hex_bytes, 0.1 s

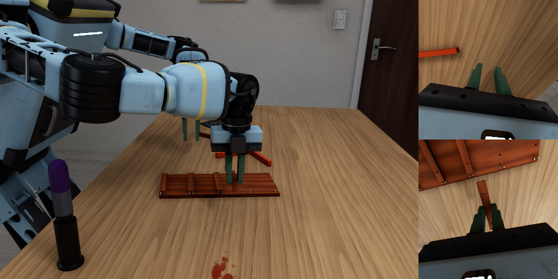R 62 348 747, 0 100 -1, 100 0 6, 14. L -54 358 1078, 0 100 -1, -100 0 -6, 27. Base. Camera 431, 0 32 95, 100 -1 0

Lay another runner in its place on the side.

800800800800800800FF5800800800800800800C148208CB801
